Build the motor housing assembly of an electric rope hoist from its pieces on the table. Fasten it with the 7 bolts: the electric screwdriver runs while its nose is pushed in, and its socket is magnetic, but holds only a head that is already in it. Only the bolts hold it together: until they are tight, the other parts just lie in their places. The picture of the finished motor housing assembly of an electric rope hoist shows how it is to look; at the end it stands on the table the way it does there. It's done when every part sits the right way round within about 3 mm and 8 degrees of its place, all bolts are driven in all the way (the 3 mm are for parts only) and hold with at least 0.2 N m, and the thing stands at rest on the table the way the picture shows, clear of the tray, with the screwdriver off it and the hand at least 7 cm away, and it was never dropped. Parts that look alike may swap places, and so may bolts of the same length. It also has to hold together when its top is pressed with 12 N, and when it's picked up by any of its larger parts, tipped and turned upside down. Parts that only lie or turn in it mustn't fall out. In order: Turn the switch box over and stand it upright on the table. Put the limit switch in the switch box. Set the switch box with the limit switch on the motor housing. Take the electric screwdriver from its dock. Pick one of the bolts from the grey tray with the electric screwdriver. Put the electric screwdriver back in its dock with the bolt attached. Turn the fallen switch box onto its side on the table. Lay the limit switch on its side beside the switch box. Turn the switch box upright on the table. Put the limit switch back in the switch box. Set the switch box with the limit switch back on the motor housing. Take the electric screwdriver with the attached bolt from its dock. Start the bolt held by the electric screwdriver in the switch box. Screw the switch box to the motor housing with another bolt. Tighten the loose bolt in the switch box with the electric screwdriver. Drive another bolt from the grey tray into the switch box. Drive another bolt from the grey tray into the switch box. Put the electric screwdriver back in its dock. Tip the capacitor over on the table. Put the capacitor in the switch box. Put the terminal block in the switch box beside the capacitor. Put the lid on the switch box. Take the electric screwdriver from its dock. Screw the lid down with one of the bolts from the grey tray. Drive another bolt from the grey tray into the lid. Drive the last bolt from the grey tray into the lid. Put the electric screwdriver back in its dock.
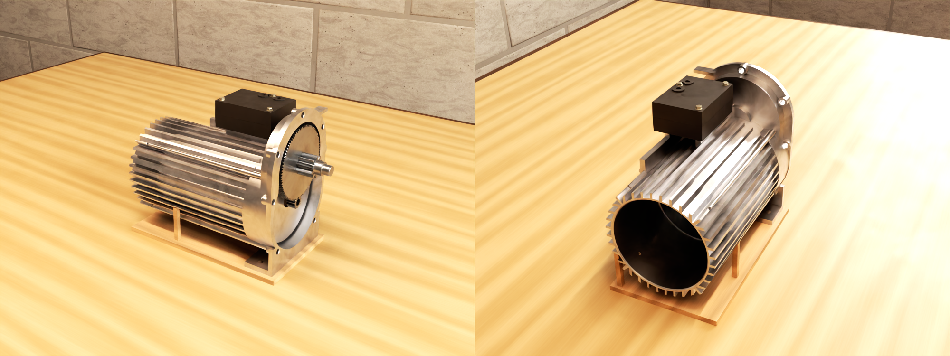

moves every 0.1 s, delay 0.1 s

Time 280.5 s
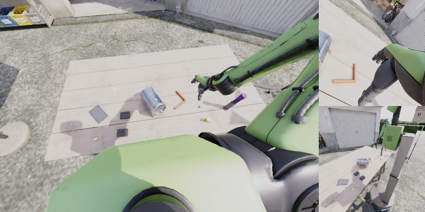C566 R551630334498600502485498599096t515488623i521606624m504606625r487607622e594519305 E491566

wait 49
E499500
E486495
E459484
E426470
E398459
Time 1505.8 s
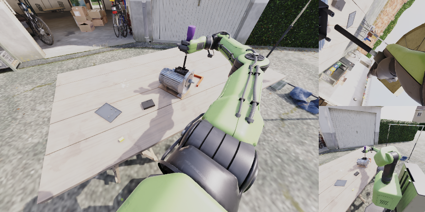C550 R527562414421506561439506421000t510557620i519543618m505546575r491535564e575551333 E452550

hold
hold
hold
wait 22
R499495499
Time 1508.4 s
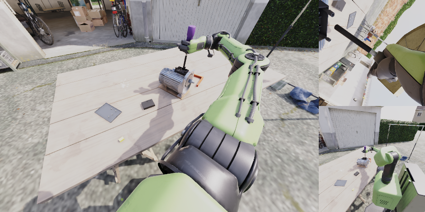C550 R527562414421506561440506421000t510557620i519543618m505546575r491535564e575551333 E452550

R499488499e500488500
R500480498e500478500
R500474498e500472500
R500473499e500471500
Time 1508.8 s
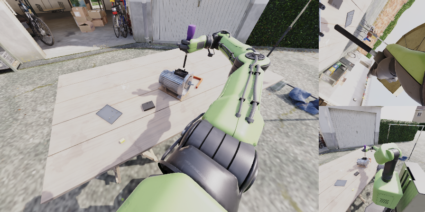C550 R527561414421506561440507420000t510557620i519543618m505546575r491535564e575552333 E452550

R499473499e500471500
R499477499499500500500e500474500
R500484499e500480500
R500492499
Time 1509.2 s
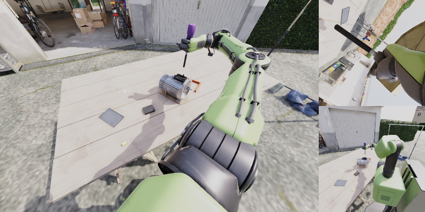C550 R527561414421507561440506420000t510557620i519543618m505546575r491535564e575551333 E452550

hold
hold
hold
hold
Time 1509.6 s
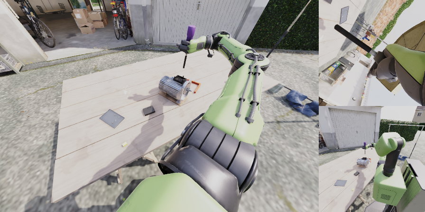C550 R527562414421506561440506420000t510557620i519543618m505546575r491535563e575551333 E452550

hold
R500497499
R500492499
R500484499e500484500
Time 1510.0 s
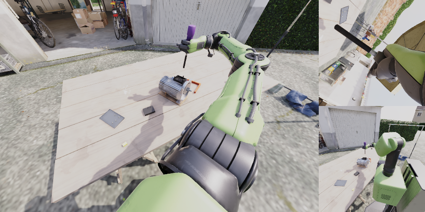C550 R527561414421506561440506420000t510557620i519543618m505546575r491535563e575551333 E452550

R499476499e500475500
R499472499e500470500
R499472499e500470500
R500475499e500471500
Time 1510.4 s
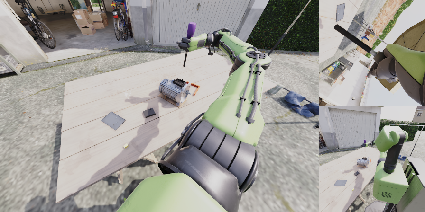C550 R527559414421507561440506421000t510557620i519543618m505546575r491535563e575551333 E452550

R500480499e500476500
R500488499e500483500
hold
hold
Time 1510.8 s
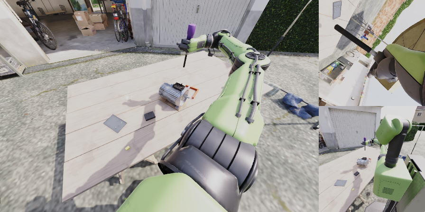C550 R527561414421506561440506420000t510557620i519543618m505546575r491535563e575551333 E452550

hold
hold
hold
hold
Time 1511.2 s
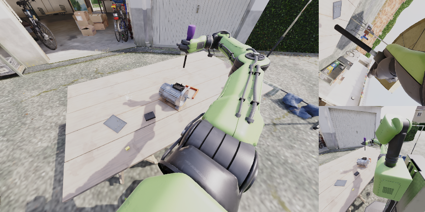C550 R527561414421506561440506420000t510557620i519543618m505546575r491535563e575551333 E452550

R500494499
R500487499e500487500
R499479499e500478500
R499474498e500472500
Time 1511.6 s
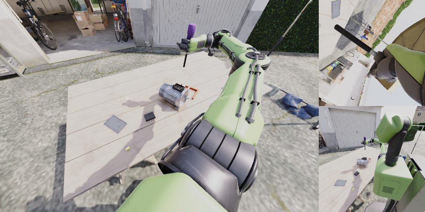C550 R527560414421506561440506420000t510557620i519543618m505546575r491535563e575552333 E452550

R499472498e500471500
R500473499e500471500
R500478500e500474500
R500485499e500481500
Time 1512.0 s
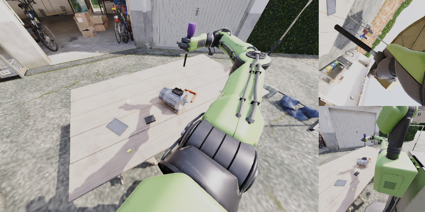C550 R527559414421507561440506420000t510557620i519543618m505546575r491535563e575551333 E452550

R500493499
hold
hold
hold
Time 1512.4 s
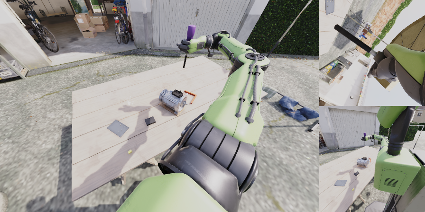C550 R527561414421506561440506420000t510557620i519543618m505546575r491535563e575551333 E452550

hold
hold
R498498499 B500500503
R492498498500499499500 B500500513
R480499497500498499500 B500500528
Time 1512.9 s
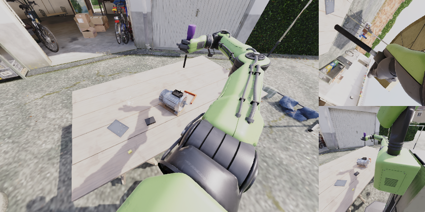C550 R527561414421506561440506421000t510557620i519543618m505546575r491535563e575551333 E452550

R467499495500497499500 B500500543
R461499493500497499500 B500500554
R464498491500497500500 B500500562
R472498491500498500500 B500500568
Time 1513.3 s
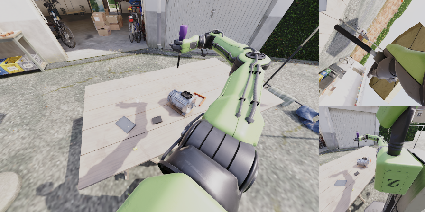C550 R515561412418506558443507418000t510557620i519543618m505546575r491535563e574550333 E452550

R480498492500498500500 B500500572
R486498494 B500500572
B500500569
R502499500 B500500562
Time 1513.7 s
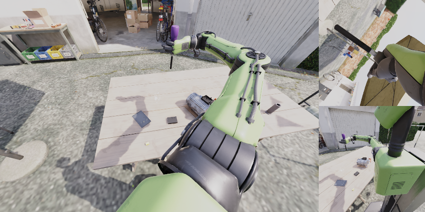C550 R505561409417506555445507417000t510557620i519543618m505546575r491535563e575550333 E452550

R511499502 B500500553
R519499504499501499500 B500500542
R526499506499502499500 B500500529
R532499507499503500500 B500500515
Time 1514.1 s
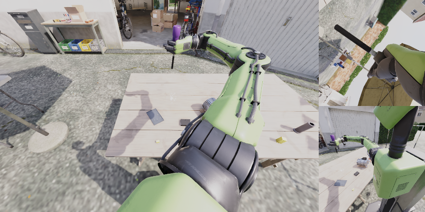C550 R509561410417506556444507417000t510557620i519543618m505546575r491535563e575550333 E452550

R537499507499503500500
R534498504500503500500
R524499502500502500500
R512499501
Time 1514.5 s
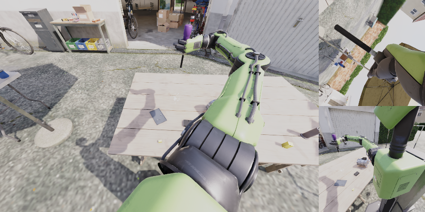C550 R524561414420506560441506420000t510557620i519543618m505546575r491535563e575550333 E452550

hold
R499498500499500499500
hold
R500499499
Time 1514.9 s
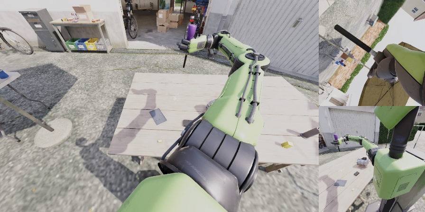C550 R527561414421506561440506420000t510557620i519543618m505546575r491535563e575551333 E452550

hold
hold
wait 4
R500497499
R500495499
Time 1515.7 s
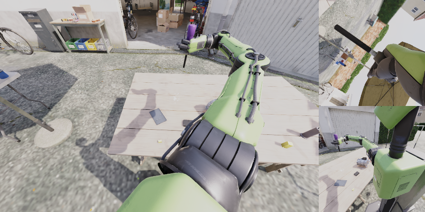C550 R527561414421506561440506420000t510557620i519543618m505546575r491535563e575551333 E452550

R499495499
R499497499
hold
hold
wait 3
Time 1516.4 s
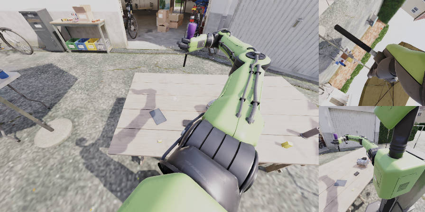C550 R527560414421506560440506420000t510557620i519543618m505546575r491535563e575550333 E452550

R499501500
R496510501500501500500
R492521503500502501500
R489533503500503502500
R487541503500504503500
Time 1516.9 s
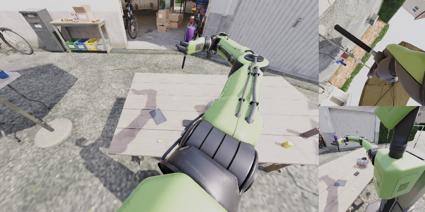C550 R525564415422505562438505421000t510557620i519543618m505546575r491535563e575553333 E452550

R486543502500505503500
R485542500500505502500
R484542497500505501500
R483542495500505501500
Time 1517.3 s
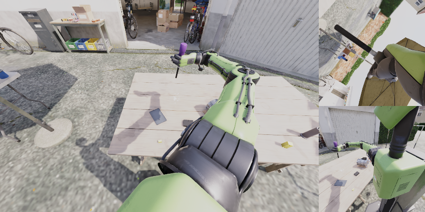C550 R519583416426501567433503426000t510557620i519543618m505546575r491535563e575565331 E452550

R483542494500506501500
R483542492500506501500
R484541490500506500500
R485540488499506499500
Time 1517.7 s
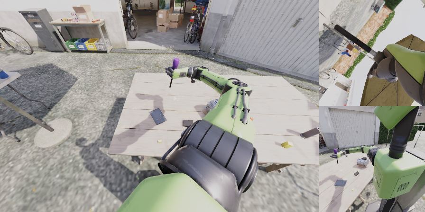C550 R512602414432498573427502432000t510557620i519543618m505546575r491535563e575578328 E452550

R484539486499506499500
R484539484499506499500
R484539482499506499500
R485537481499506499500
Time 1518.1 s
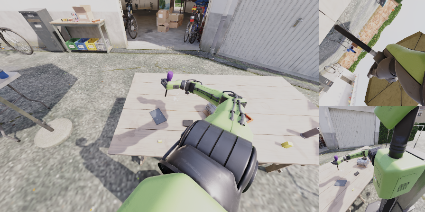C550 R505620409439498579421502439000t510557620i519543618m505546575r491535563e575589322 E452550

R485536479498506498500
R485536477498506497500
R484535474498506497500
R483534472498506497500
